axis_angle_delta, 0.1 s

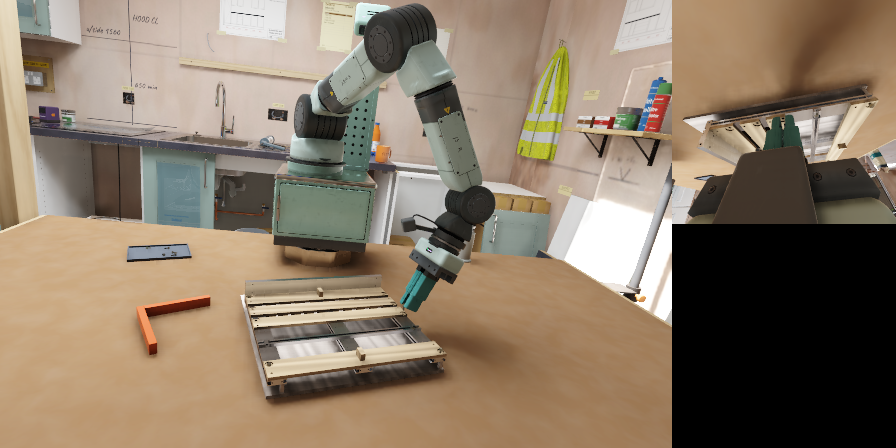R 379 176 819, 12 -39 -91, 96 29 1, 6. Camera 1062 -43 1160, -96 8 -27, 5 99 11

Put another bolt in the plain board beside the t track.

position: -0.2 0.1 -0.6; gripper: 0.0
